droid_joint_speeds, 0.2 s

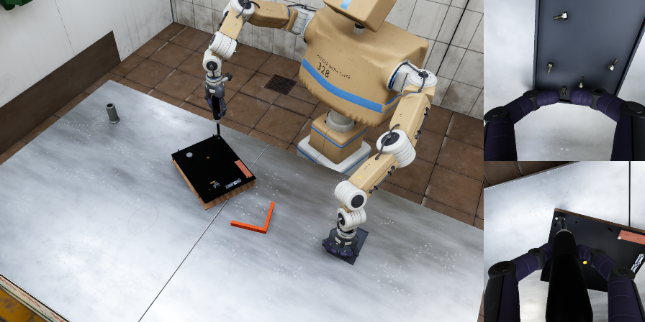R joints 118 17 -122 68 -77 32 44, 489 -255 196, 0 1 -100, -5 100 1, 22, tips 0 -19 145, 0 20 146. L joints 90 27 -126 40 -62 25 50, 500 417 1, 0 0 -100, -48 88 0, 10, tips 0 14 130, 0 -13 131. Torso joints 450. Base. Camera 1196 727 1270, -43 -50 -75, -76 65 0

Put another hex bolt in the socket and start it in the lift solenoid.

[0.00, 0.00, 0.00, 0.00, 0.00, 0.00, 0.00, 0.95, 0.000, 0.000, 0.000, 0.000, 0.000, 0.000, -0.01, -0.02, -0.03, -0.05, 0.00, 0.04, -0.02, 0.92, 0.000, 0.000, 0.000, 0.000, 0.000, 0.000, 0.000, 0.000, 0.000, 0.00]
